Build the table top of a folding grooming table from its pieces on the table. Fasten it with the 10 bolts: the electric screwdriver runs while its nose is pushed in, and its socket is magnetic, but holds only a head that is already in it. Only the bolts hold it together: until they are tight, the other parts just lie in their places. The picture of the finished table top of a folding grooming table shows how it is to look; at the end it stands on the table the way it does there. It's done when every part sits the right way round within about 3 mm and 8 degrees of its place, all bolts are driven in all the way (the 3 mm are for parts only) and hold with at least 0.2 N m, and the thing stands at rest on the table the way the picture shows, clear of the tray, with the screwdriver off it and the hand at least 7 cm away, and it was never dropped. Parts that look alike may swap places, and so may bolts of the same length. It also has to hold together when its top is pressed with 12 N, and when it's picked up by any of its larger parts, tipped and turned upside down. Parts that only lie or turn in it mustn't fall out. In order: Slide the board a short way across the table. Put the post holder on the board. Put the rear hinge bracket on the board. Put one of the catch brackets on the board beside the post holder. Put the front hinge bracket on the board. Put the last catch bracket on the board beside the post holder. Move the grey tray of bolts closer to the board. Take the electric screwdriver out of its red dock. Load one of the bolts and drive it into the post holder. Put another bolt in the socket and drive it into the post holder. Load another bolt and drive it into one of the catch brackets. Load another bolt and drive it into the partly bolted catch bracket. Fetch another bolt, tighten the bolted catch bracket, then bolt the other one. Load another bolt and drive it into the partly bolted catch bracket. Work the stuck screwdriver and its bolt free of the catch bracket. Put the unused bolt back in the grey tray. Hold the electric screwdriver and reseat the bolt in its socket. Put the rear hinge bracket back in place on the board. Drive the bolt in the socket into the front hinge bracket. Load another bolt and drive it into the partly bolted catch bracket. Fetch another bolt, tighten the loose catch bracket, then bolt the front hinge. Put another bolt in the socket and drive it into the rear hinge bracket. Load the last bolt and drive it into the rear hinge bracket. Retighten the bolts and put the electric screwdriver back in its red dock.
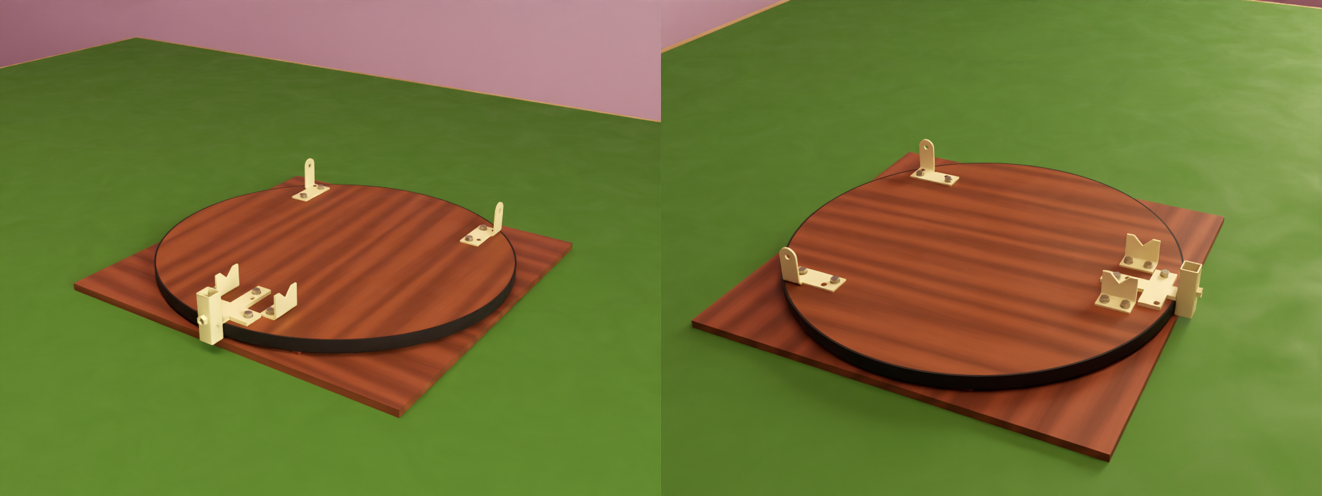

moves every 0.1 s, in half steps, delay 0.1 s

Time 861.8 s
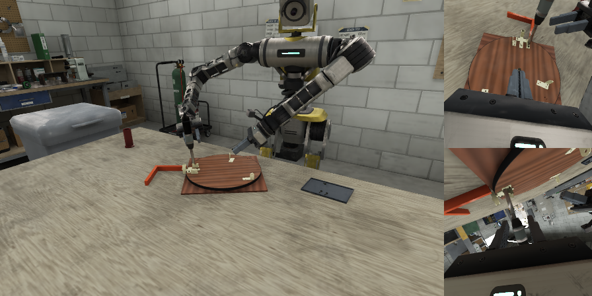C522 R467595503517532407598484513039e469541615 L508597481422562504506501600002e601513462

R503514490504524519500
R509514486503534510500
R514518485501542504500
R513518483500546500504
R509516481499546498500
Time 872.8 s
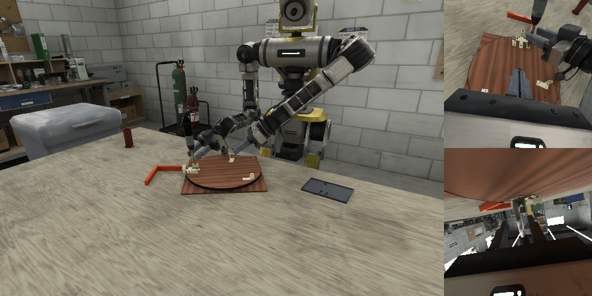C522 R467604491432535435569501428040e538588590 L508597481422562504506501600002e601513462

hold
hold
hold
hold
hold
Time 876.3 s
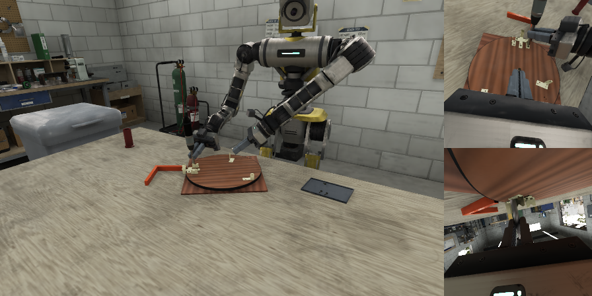C522 R467604488458539418589499454010e507582603 L508597481422562504506501600002e601513462

R499500496498466501500
R501500494500468503500
R502500496500468503500
R502500496498468501500
R502500496500468500500
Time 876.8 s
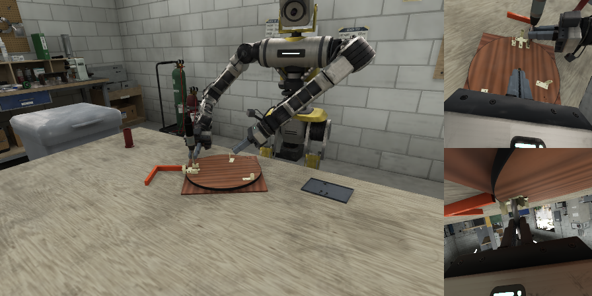C522 R467604488484539409598499483010e482565607 L508597481422562504506501600002e601513462

R502500496501468502500
R500500497500468503500
R500500497498468501500
R500500497498468501500
R500500497500468503500
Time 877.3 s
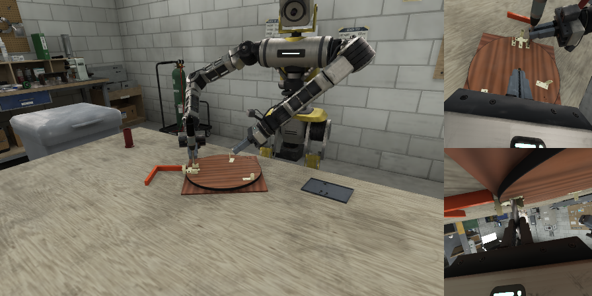C522 R468604488512539409599499513010e465545599 L508597481422562504506501600002e601513462

R500500497500468503500
R500500497500468503500
R500500497498468501500
R500500497498470501500
R500500497497468502500
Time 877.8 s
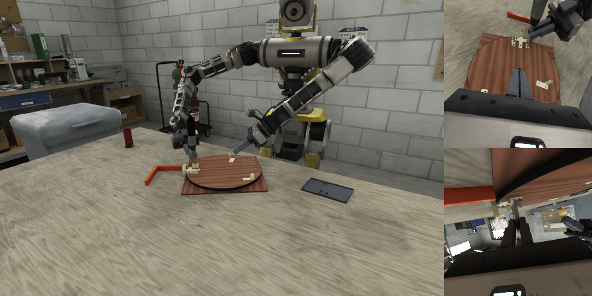C522 R469604488539539417591499542010e461538588 L508597481422562504506501600002e601513462

R500500497497468502500
R502500496498468501500
R502500496498468501500
R502500496498468501500
R503500498497472502500
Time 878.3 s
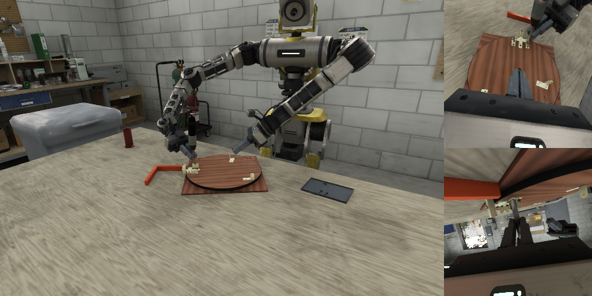C522 R469604489562539432574498567010e463540576 L508597481422562504506501600002e601513462

R505500496497474502500
R505500496497478500500
R504500495497486500500
R504500495497494500500
hold
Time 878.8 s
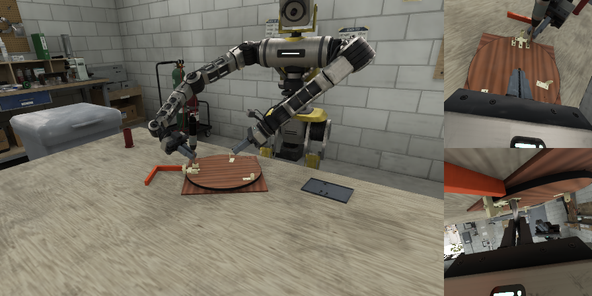C522 R469604489575539447558499582010e467543564 L508597481422562504506501600002e601513462

hold
hold
R504500495497500500500
hold
hold
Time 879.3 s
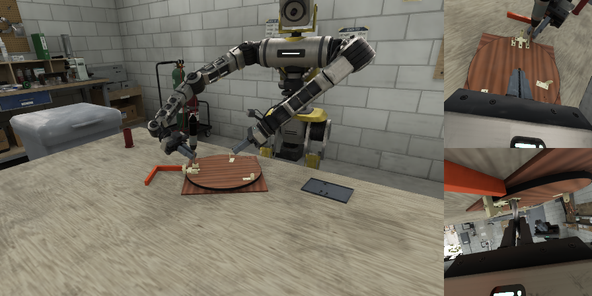C522 R469604489576540448557499582010e467543563 L508597481422562504506501600002e601513462

R504500495497500500509
hold
R502500496497500500514
hold
R500504500500502500509
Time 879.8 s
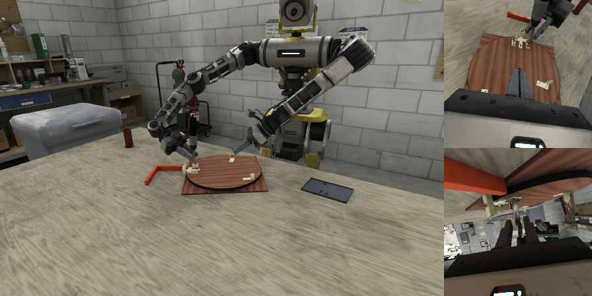C522 R469604489576539448556500583025e468543562 L508597481422562504506501600002e601513462

R498502501499510498500
R495500504498518497504
R493498508496530498500
R495498506496540498500
R495498506498546497500
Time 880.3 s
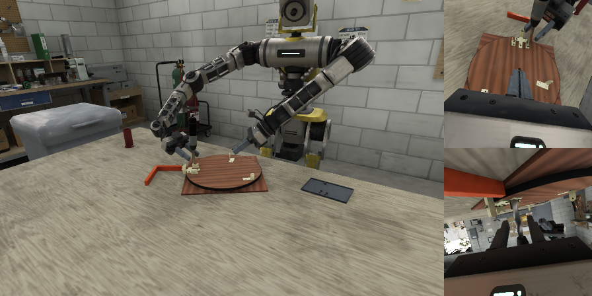C522 R469604489569537438567500575038e465542571 L508597481422562504506501600002e601513462

R494498502498550497500e488484578
R494498499497552500500
R497500500500552500505
R499500498500550500500
R500500500500548500497
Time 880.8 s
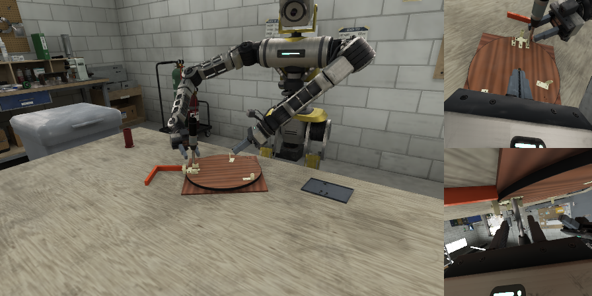C522 R467604490535535413593500537043e462540592 L508597481422562504506501600002e601513462

R498502501500540500500
R498502501500532500500
R502500496500526500500
R503500498500526500500
R499500498500530500500
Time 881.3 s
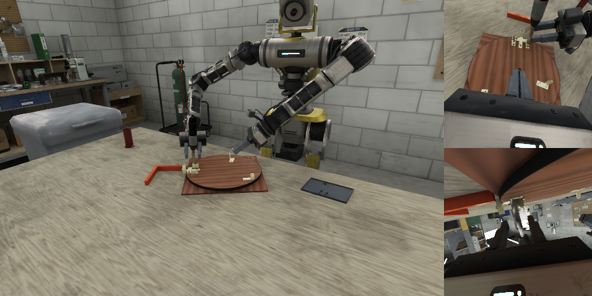C522 R468604489504535406600500504040e470551604 L508597481422562504506501600002e601513462

R494500502500536500500
R492498503498540501500e621600510
R492500503500546503500
R493498500500550500500e647586467
R496500501500552500500e644568450
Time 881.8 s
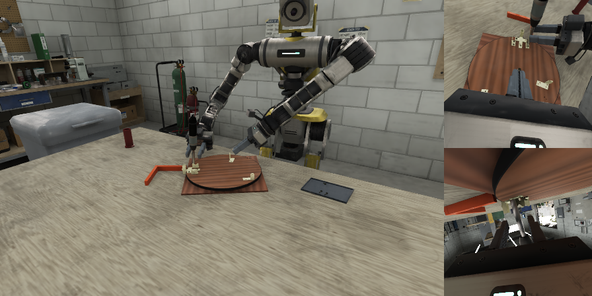C522 R468604490473535410596500471040e498576609 L508597481422562504506501600002e601513462

R497498500498552501500e631548439
R499498498498548501500
R500496497498540501500
R503498498500528500500
R503498498500518500500
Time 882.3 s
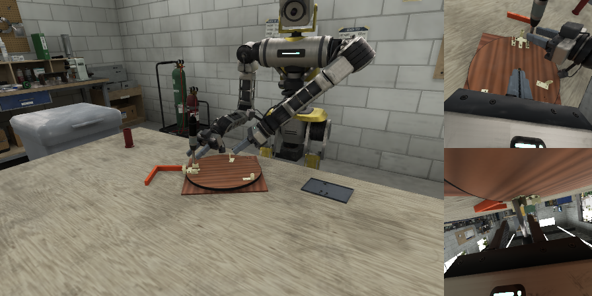C522 R467604490437535430574500433040e532588594 L508597481422562504506501600002e601513462

hold
hold
hold
hold
hold
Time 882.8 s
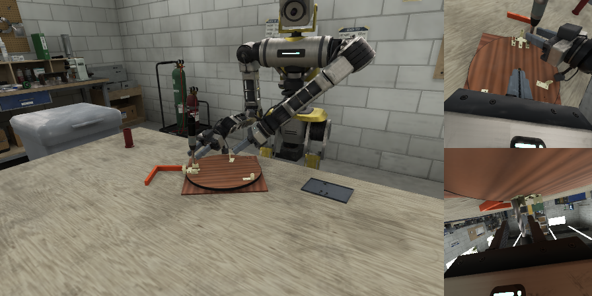C522 R467604490432535436569500427040e539588589 L508597481422562504506501600002e601513462

R500500500
hold
hold
hold
hold
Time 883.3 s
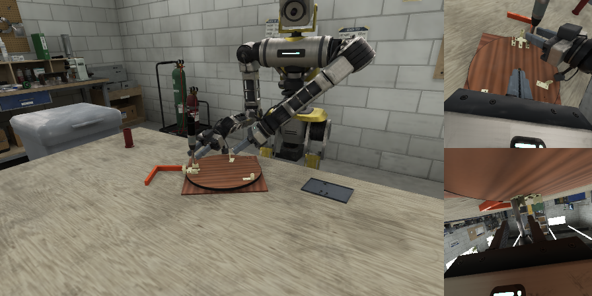C522 R467604490432535436569500428040e539588589 L508597481422562504506501600002e601513462

hold
hold
hold
hold
hold
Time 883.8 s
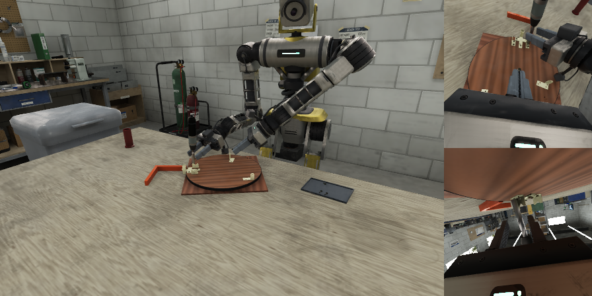C522 R467604490432535436569500428040e539588589 L508597481422562504506501600002e601513462

R499500498500500500494
R499500496501500502500e492500499
R497500492502500503486
R496500491502500506500
R494500492502500506488
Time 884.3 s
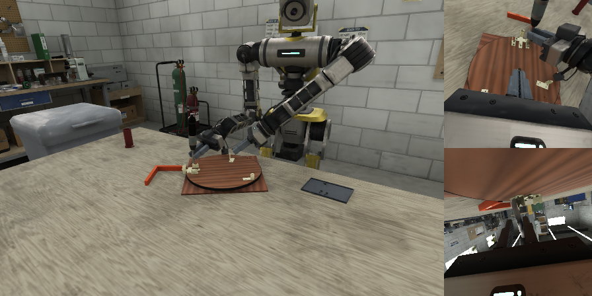C522 R467604489432535436569502428020e538588588 L508597481422562504506501600002e601513462

R498500494502500503500
R496500495
R498500497500500500500
R498500497500500500497
hold
